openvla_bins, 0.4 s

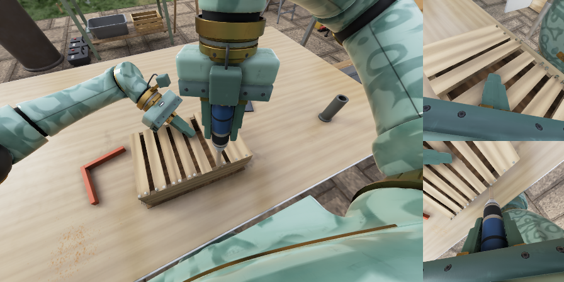R 16 -17 259, -2 71 71, 100 8 -6, 32. L -62 -24 446, 74 61 28, -44 75 -49, 0. Base. Head -24 57. Camera 457, 0 -55 -84

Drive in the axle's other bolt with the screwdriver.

128 128 128 128 128 128 51 128 128 128 128 128 128 0 128 128 128 128 128
